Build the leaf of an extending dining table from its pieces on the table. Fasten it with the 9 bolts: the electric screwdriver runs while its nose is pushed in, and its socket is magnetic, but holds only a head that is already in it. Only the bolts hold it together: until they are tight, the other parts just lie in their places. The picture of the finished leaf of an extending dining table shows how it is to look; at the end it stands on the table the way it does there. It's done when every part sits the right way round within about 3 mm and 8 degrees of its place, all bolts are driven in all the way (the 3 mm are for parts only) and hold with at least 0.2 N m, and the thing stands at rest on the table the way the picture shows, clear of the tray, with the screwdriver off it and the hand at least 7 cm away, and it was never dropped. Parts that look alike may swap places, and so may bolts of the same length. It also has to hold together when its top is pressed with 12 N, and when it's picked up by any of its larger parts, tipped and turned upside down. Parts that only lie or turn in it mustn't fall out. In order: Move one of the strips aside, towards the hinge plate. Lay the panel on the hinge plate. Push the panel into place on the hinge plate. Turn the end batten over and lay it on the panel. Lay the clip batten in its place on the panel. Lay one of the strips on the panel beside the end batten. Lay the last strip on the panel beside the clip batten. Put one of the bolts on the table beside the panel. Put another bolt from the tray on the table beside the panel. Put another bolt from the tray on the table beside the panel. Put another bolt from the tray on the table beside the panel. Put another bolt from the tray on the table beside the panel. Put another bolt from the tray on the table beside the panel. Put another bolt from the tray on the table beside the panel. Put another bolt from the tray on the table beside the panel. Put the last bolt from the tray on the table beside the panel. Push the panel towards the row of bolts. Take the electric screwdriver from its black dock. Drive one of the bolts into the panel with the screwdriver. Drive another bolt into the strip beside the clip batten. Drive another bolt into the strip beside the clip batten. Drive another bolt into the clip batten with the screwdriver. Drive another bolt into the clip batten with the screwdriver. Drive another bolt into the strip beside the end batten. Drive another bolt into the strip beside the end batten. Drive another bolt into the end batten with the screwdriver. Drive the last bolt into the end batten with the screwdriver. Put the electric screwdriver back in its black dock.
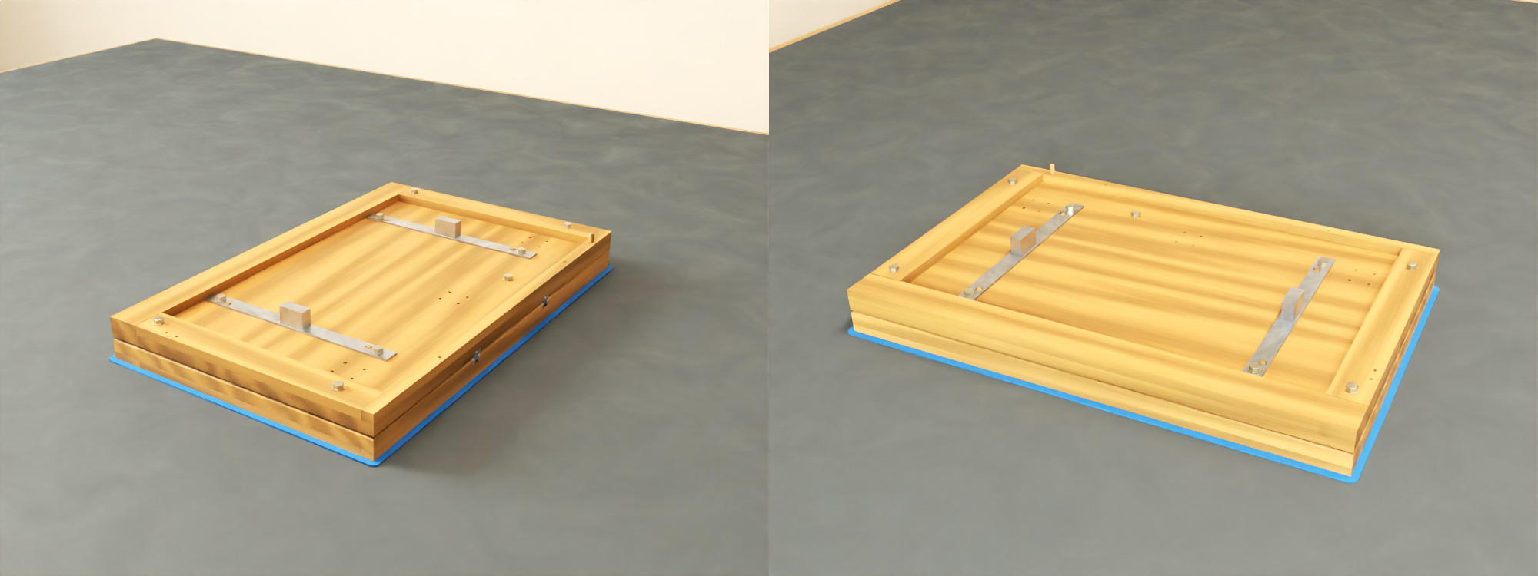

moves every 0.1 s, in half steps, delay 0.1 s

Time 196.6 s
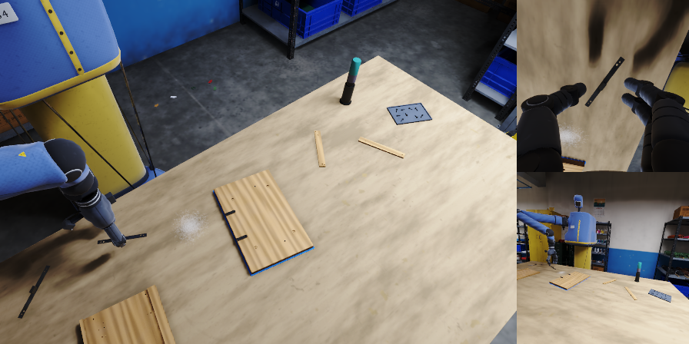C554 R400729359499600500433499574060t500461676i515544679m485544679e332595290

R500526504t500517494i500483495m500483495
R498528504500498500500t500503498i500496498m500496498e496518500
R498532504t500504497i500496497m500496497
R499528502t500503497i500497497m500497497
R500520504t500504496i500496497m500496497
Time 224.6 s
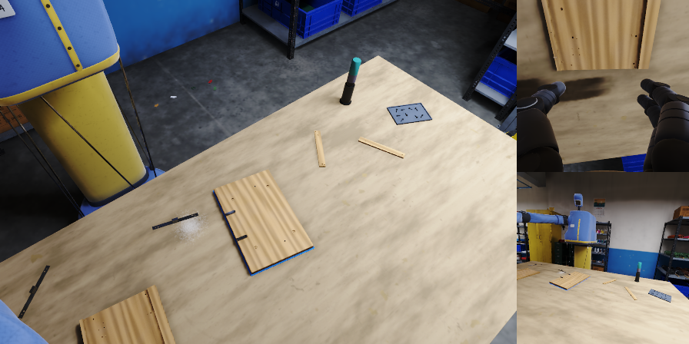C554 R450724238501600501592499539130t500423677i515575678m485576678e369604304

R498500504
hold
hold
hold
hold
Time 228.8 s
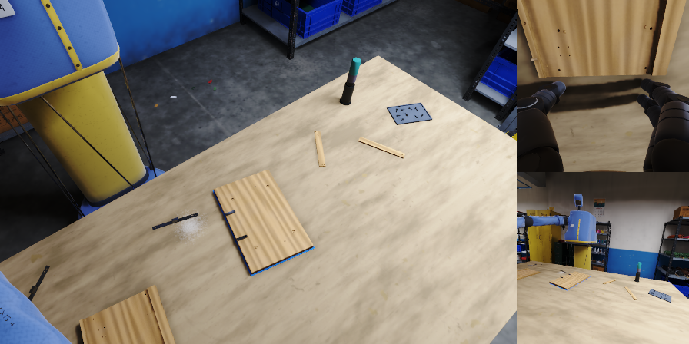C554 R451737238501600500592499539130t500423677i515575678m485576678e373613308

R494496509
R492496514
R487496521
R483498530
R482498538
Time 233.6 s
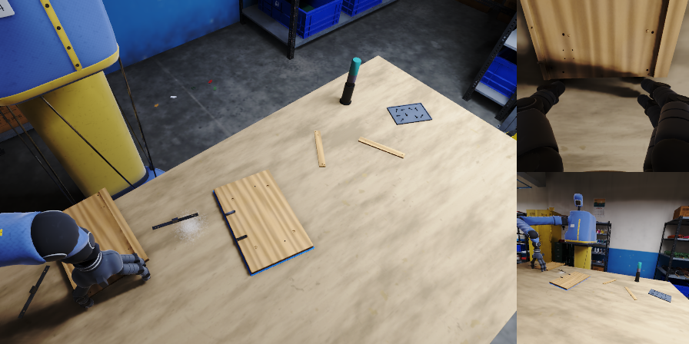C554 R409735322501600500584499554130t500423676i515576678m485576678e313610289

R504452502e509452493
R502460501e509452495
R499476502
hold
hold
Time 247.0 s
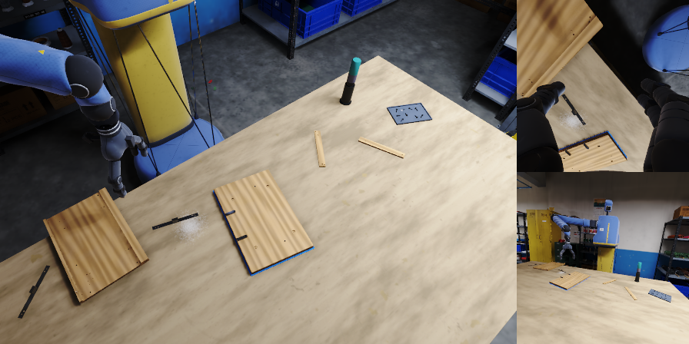C554 R405713402501600501508499600131t500422676i515576678m485576678e306583394

R411508470499456502500
R410510472499456502500
R412512473498456499500
R412512473498456499500
R414514474497458501500e431506543
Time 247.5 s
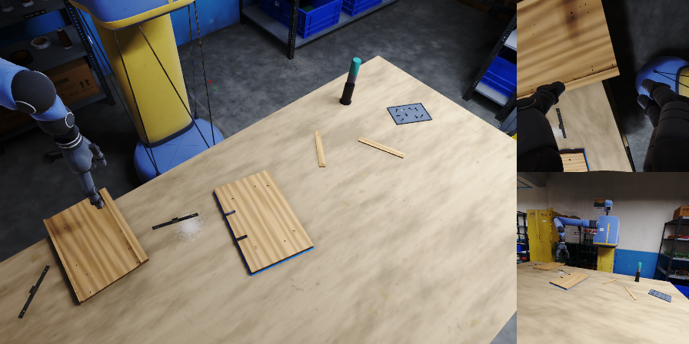C554 R378716393501600501463500593131t500422676i515576678m485576678e279587408

R424518475499464502500
R437522479499470502500
R460522488500480500500
R480516496498490499500
R496508500
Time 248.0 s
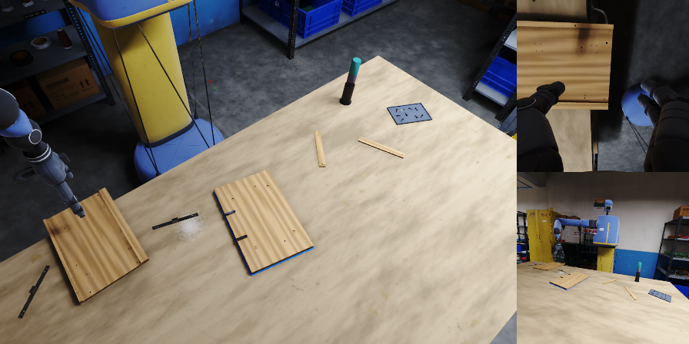C554 R362722387500600501440499580131t500422676i515576678m485576678e270588414

hold
hold
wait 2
Rt500499501i500502500m500501500
Rt500494501i500506500m500506500
Rt500489501i500511500m500511500
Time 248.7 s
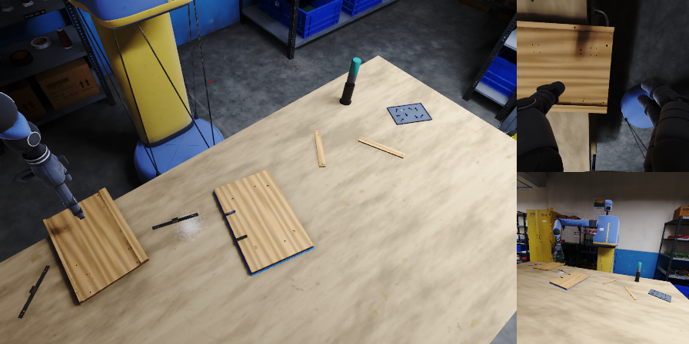C554 R362723387501600500439500580132t500422677i515577678m485576678e269588414

Rt500489500i500512500m500513500
Rt500495501i500509500
Rt500496500
hold
hold
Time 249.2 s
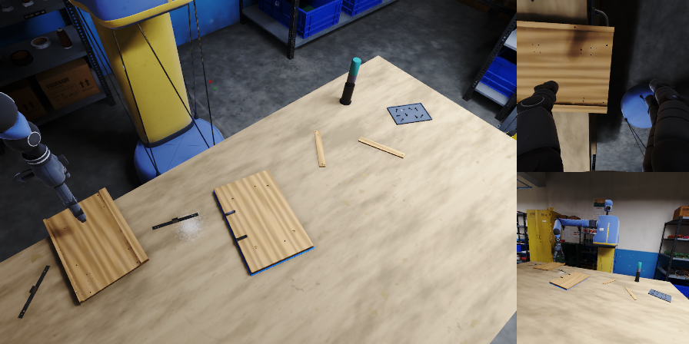C554 R362723387500600500439500580152t500410677i515591678m485590678e269588414

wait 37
Rt500501500i500498500m500498500
R498496504498500499500t500504501i500496501m500497501
R497498507493500495500t500514505i500489504m500490504
R491500511487500490500t500522506i500484505m500484505
R486504518480500485500t500529506i500477506m500477506
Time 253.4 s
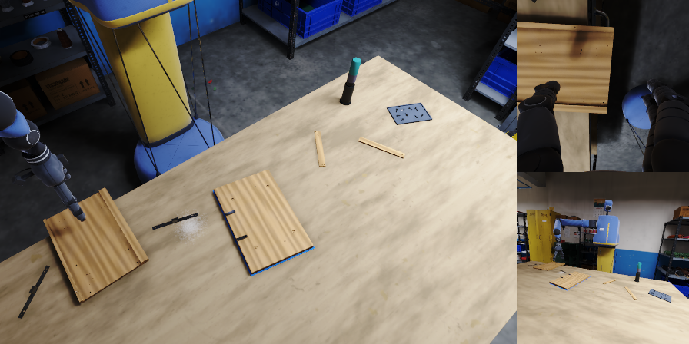C554 R361723387503600497439504579146t500416680i515584680m485585680e267589416

R483506521475500481500t500518503i500486503m500485503
R482506523472498478500t500515501i500487502m500487502
R483504521473498476500t500505499i500495499m500495499
R485506522473500476500t500509498i500492499m500492499
R485506520470500477500t500504497i500495498m500495498
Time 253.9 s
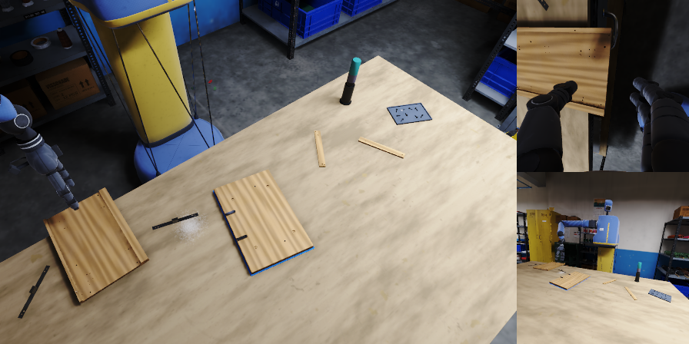C554 R357725391519595476442531575098t500442684i515563684m485563684e249592433

R484508519470500477500t500511496i500490497m500490497
R483506521473500476500t500508496i500492497m500492497e449486572
R485506522473500476500t500516494i500485496m500485496
R485508520470500477500i500488496m500488496
R488510514470500477500t500527491i500472493m500473493
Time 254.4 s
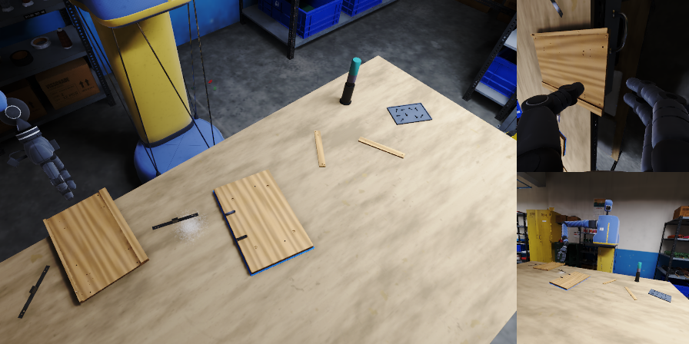C554 R354728396537580452451560563062t500461677i515545679m485545679e234591452

R489512511472500478500t500526492i500473494m500473494
R492516510472500478500i500478495m500477495
R493516506472500478500t500489505i500504503m500504503
R497516503472498478500
R497518501472500480500m500512504
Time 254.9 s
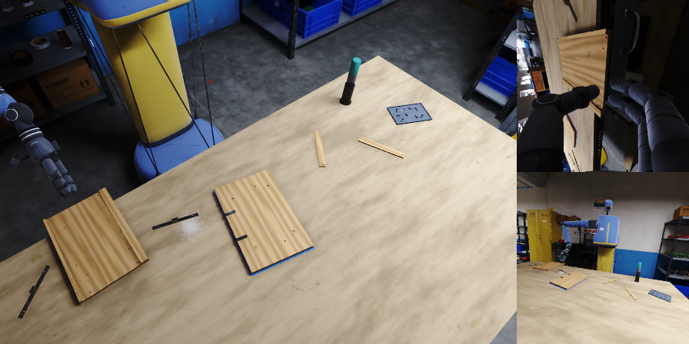C554 R352731396549562438462579549024t500478673i515524676m485524676e238593447

R498518504472500480500
R500516504473500481500e585576418
R500516504475502481500
R502518505474502483500
R503514503480500485500
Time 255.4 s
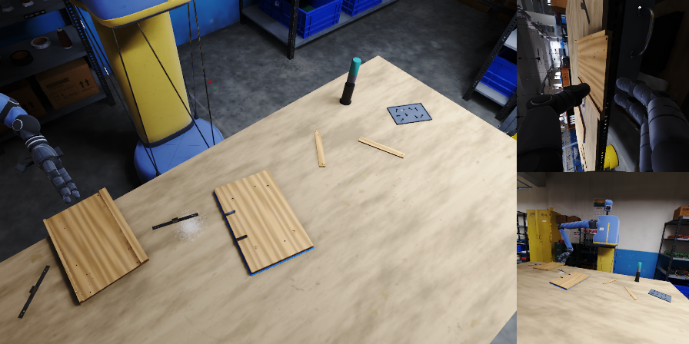C554 R352735396557539428476592531043t500466677i515532678m485532678e256607428

R503506503487500490500
R503502503490502494500e520544493
R502504505491502494500e510542502
R505506504492500493500e499540513
R504504502491500494500e491534522
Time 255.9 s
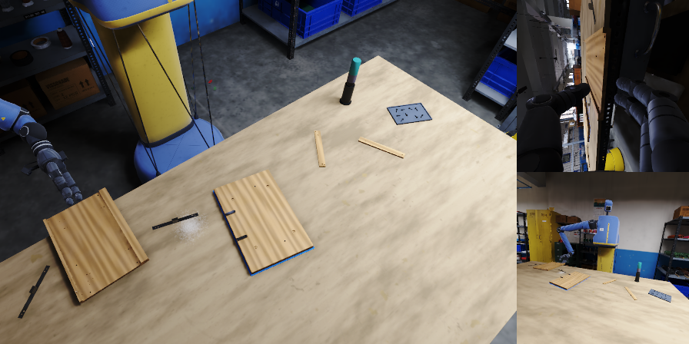C554 R353738396560526424484597520043t500466677i515532678m485532678e264622424

R501504503491500494500e485534526
R499502502491500494500e482530527
R502502501493500495500e482530527
R502502501493500495500e484528528
R501504503493500495500e484530528
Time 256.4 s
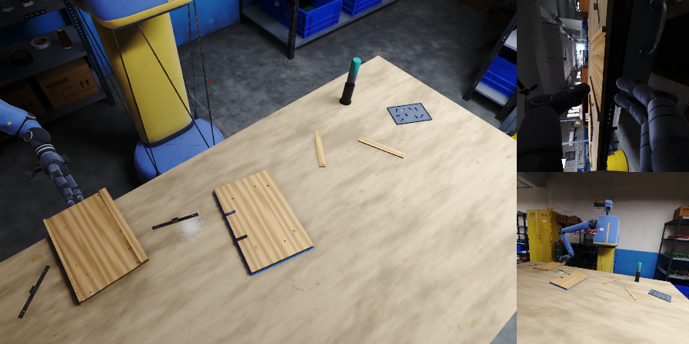C554 R353739396561518423489598514043t500466677i515532678m485532678e260630431

R501502498491500494500e486532529
R508504490490500492500e492540529
R515502480490500492500e496538526
R520500478e494524519
R521498476e492512514
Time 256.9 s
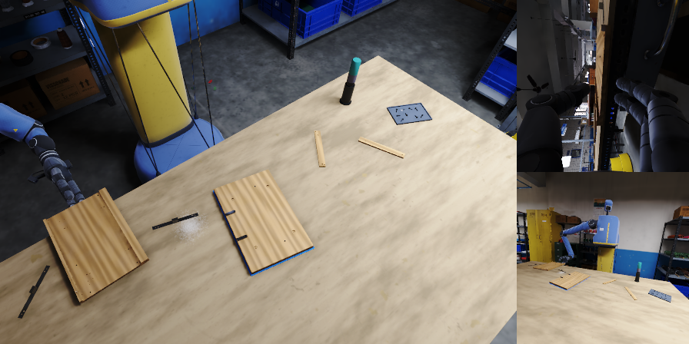C554 R356740392562509422494600506043t500466677i515532678m485532678e257638437

R522496477e493506512
R519496480
R514496486e494504509
R507498492
hold
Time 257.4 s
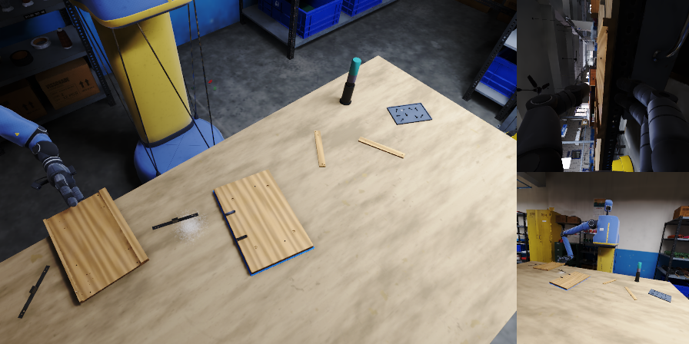C554 R360740387562509422494600507043t500466677i515532678m485532678e256639440

hold
R501496503
hold
Rt500501500i500499500m500499500
Rt500505500i500495500m500495500
hold
Rt500505500i500495500m500495500
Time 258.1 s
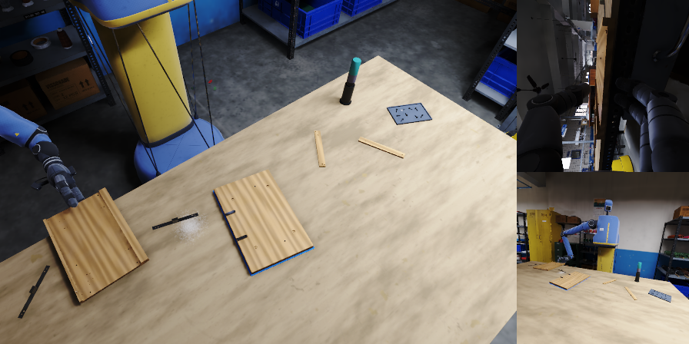C554 R360740387562509422494600507037t500470677i515529678m485529678e256639440

Rt500505500i500495500m500495500
Rt500505500i500495500m500495500
Rt500505500i500495500m500495500
Rt500505500i500495500m500495500
Rt500505500i500495500m500495500
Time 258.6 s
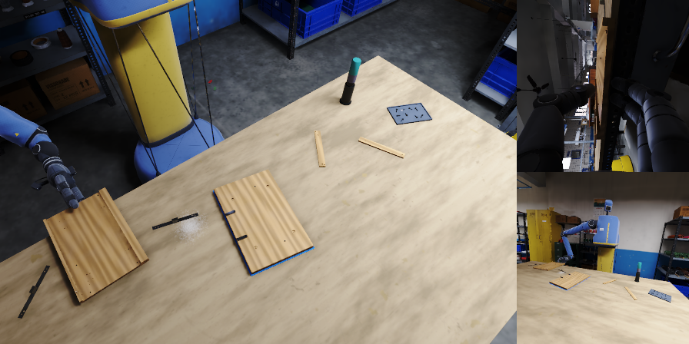C554 R360740387562509422494600507024t500476677i515523678m485523678e256639440

Rt500505500i500495500m500495500
Rt500505500i500495500m500495500
Rt500505500i500495500m500495500
Rt500505500i500495500m500495500
Rt500505500i500495500m500495500
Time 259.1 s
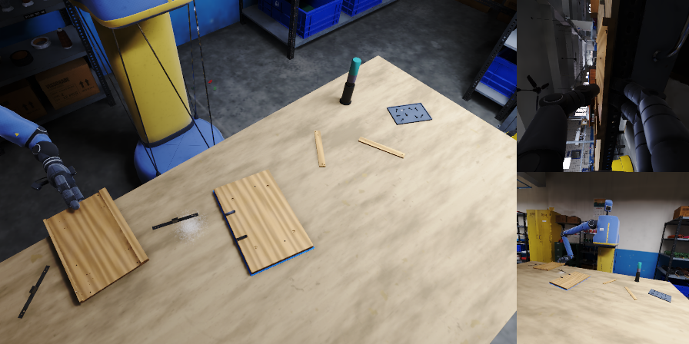C554 R360740387562509422494600507010t500484677i515516678m485516678e256639440

Rt500505500i500500499m500500499
Rt500501500i500499500m500499500
Rt500510495i500490496m500491496
Rt500519489i500481492m500481492
Rt500526485i500476489m500476489
Rm500478490
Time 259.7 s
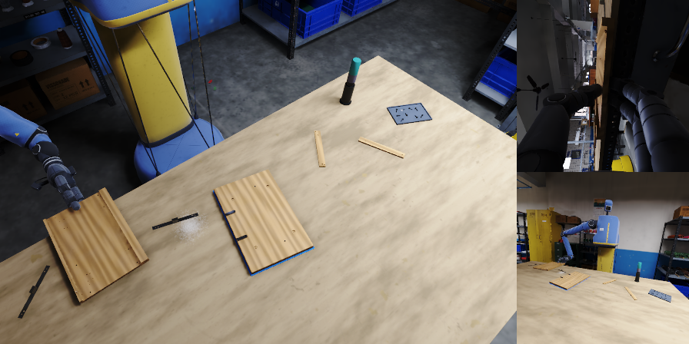C554 R360740387562509422494600507002t500489675i515513678m485513677e256639440

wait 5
R499494502
R498490504
R501482503503500503500t500524487
R501472503506500507500
R503458499510500508500
R505444498513500510500
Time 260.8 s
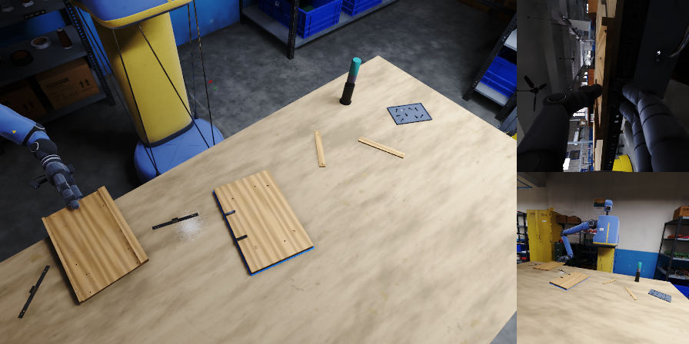C554 R360738387561512422492599509002t500489675i515513678m485513677e254635439

R507430494516500513500
R510420491517500516500
R514414486519498516500
R518414483521498517500
R519414480524498516500
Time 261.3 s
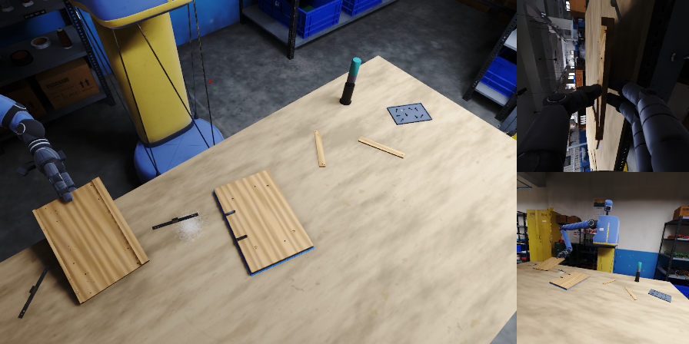C554 R362721384558531425480595524002t500489675i515513678m485513677e247608437

R520416478524498516500
R521418474521498517500
R526424474521498517500
R529432471522498515500
R528436468520500515500
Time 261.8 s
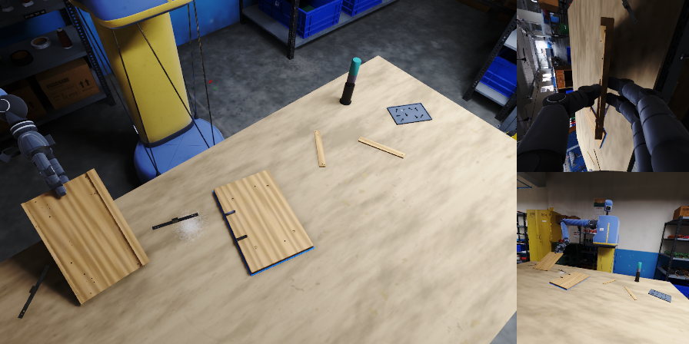C554 R367702378552553433467585542002t500488676i515513678m485513677e242580442

R525440465519500516500
R527442466519498516500
R528444464520498515500
R528448464522500515500
R530450463521500517500
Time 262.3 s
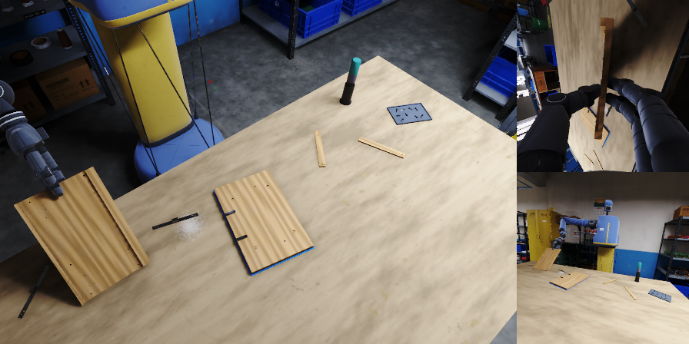C554 R374688369544570444456571555002t500488676i515513677m485513677e241575443

R535454462521500517500t500525486
R536458459521500517500
R540460456521500517500
R538464459519500516500
R532472470516500515500
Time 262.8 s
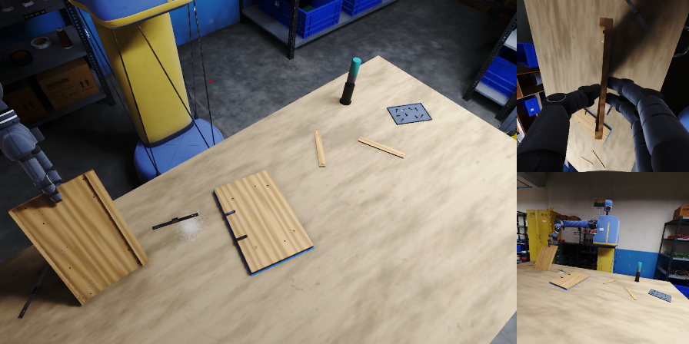C554 R381677358533585459448553567002t500488676i515513677m485513677e252595430

R526480478511500511500
R522484483510502508500
R519486484510500508500e552528463
R519486484508500507500e548508466
R521486485508500507500e541488467
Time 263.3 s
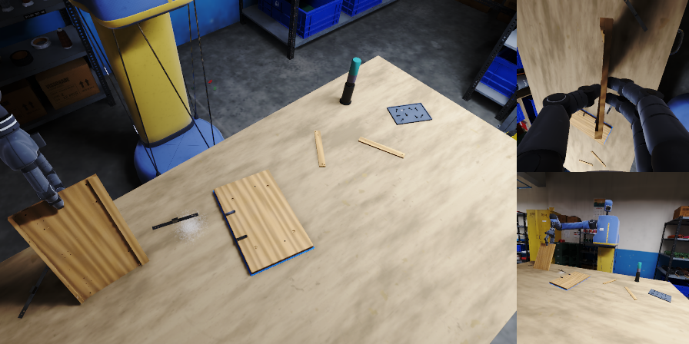C554 R387673352525592470444539573002t500488676i515513677m485513677e268608417

R520488487506500507500e533474472
R515490489506500507500e524468477
R513490488505500504500e521466480
R513490490505500504500e520468482
R512490487505500504500e522468483
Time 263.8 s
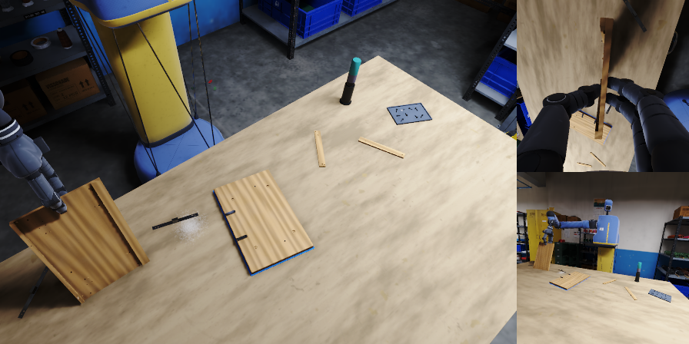C554 R391671348520595475442532575002t500488676i515513677m485513677e277602410

R512490487505500504500e522466483
R511490489505500504500e522468483
R511488489505500504500e524468484
R515486484507500505500e534460479
R518486482508500507500e542452476
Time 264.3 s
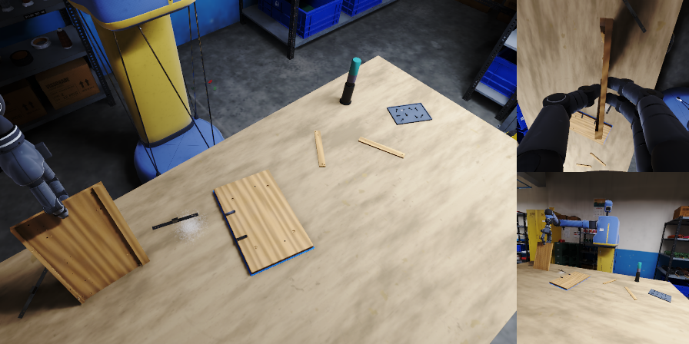C554 R394669343516597481440525576002t500488676i515513677m485513677e285591404

R521488480508500507500e550452473
R522486479510500508500e554452474
R522486477510500508500e557450476
R523482475510500508500e565444477
R527470472511500509500e578430478
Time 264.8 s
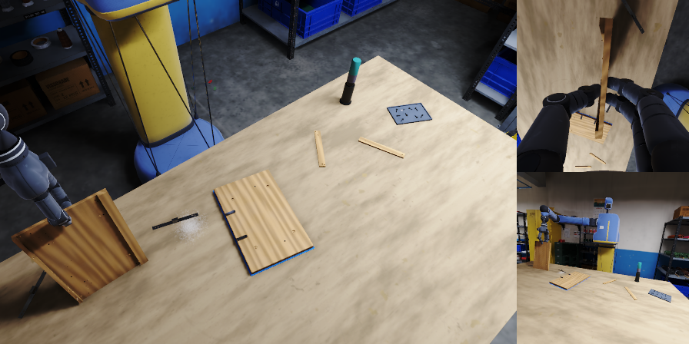C554 R398667338509599489439514578002t500488676i515513677m485513677e297580398

R527458470511500509500e588420480
R523454475509500510500e582424490
R515448480508500507500e571432501
R512440487505500504500e555438507
R505456498503500503500e537460509
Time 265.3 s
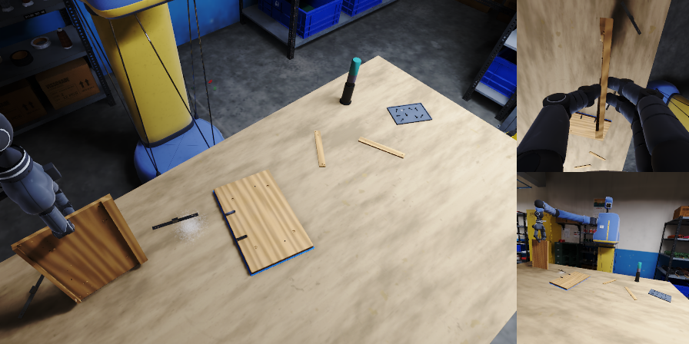C554 R404660331502600499438502579002t500488676i515513677m485513677e314562393

R501478503
hold
hold
hold
hold
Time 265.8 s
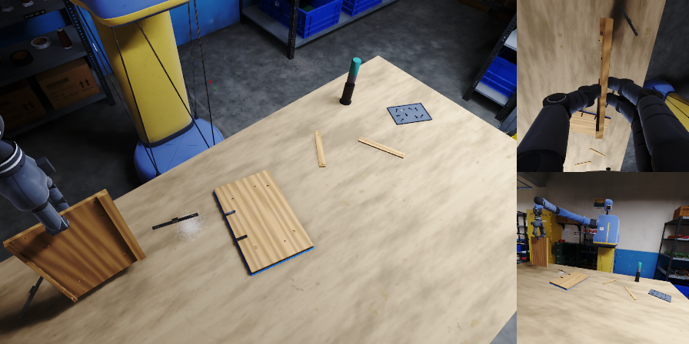C554 R404655330500600500438500579002t500488676i515513677m485513677e318557394

hold
hold
hold
hold
hold
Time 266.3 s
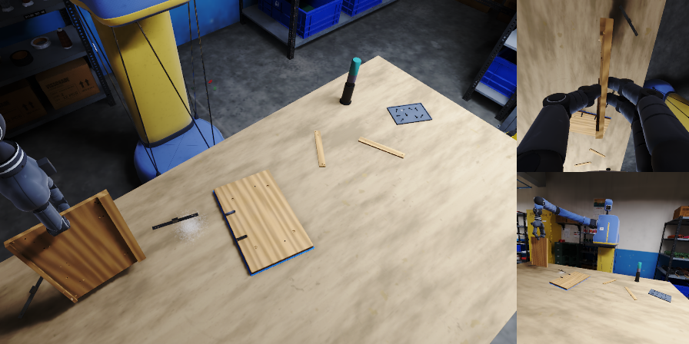C554 R405655330500600500438500579002t500488676i515513677m485513677e318557394

hold
hold
hold
hold
hold
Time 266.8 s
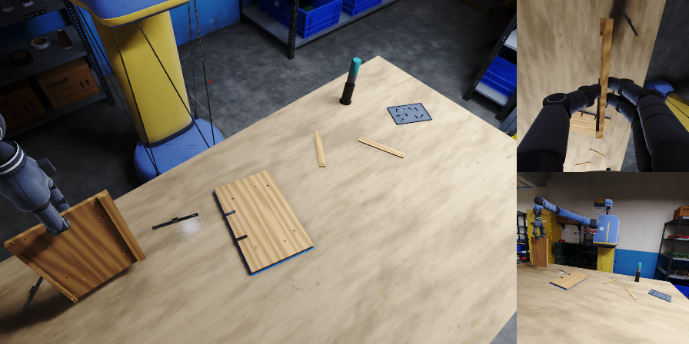C554 R405655330500600500438500579002t500488676i515513677m485513677e318557394

hold
hold
hold
hold
hold
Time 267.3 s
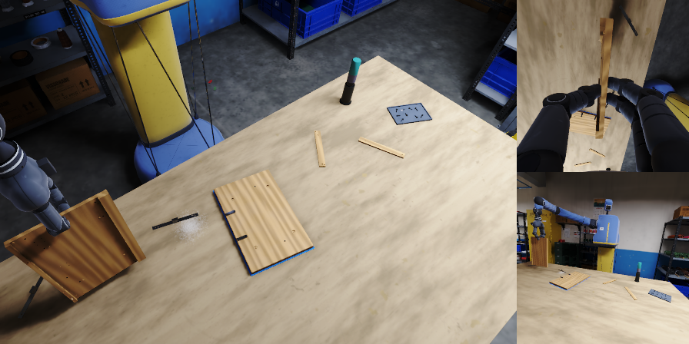C554 R404655330500600500438500579002t500488676i515513677m485513677e318557394

hold
hold
hold
hold
hold
hold
hold
hold
hold
hold
hold
hold
hold
hold
hold
hold
hold
hold
hold
hold
hold
hold
hold
hold
hold
hold
hold
hold
hold
hold
hold
hold
hold
hold
hold
hold
hold
hold
Ri500479490
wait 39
R505492504e509496499
R510492506
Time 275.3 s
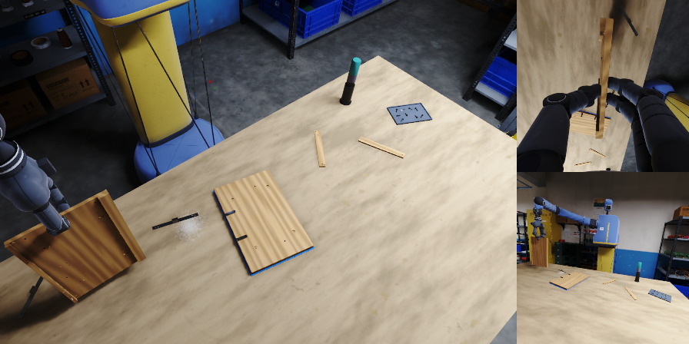C554 R405655330500600500438500579002t500488676i515513677m485513677e318557394

R522490509500502500500e525480497
R535490510e538470498
R551486512500502500500e552458500
R560486516500504500500e563456500
R573482517498504499500e567462499
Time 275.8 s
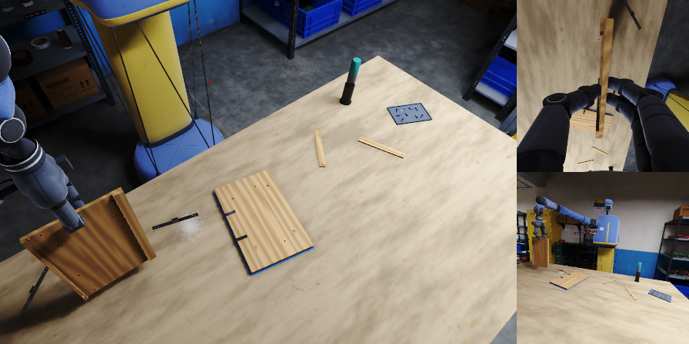C554 R413654331500600501439500580002t500488676i515513677m485513677e325550394

R578484521498504499500
R580486520501506498500
R582488516501506498500
R585490515e578500493
R586490518498504499500
